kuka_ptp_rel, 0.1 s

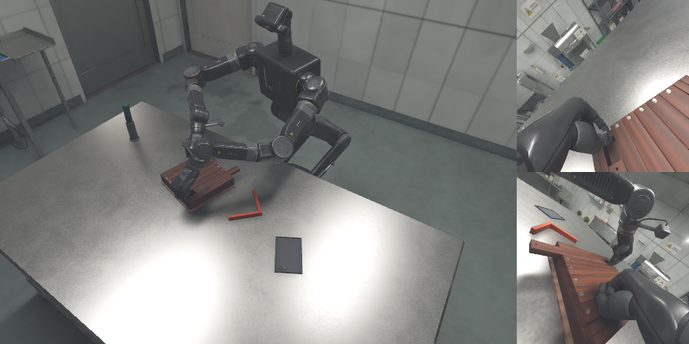R joints 82 24 -88 92 46 -32 35, 572 75 37, 22 28 -93, 60 72 36, 0, tips 34 68 98, 21 43 63, 5 40 64, -10 38 59, -22 37 55. L joints 74 22 -47 61 35 -72 31, 720 220 54, 0 0 -100, -100 -9 0, 0, tips 17 -37 125, 17 -53 126, 6 -45 69, -10 -42 61, -22 -40 56. Torso joints 189. Base. Camera 1042 1152 1059, -43 -59 -68, -81 59 1

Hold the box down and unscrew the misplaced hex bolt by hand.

L: GRIP(3.0)
L: SET_thumb({thumb_x 0.0, thumb_y 1.8, thumb_z 0.0})
L: SET_index({index_x -0.3, index_y -1.9, index_z 0.1})
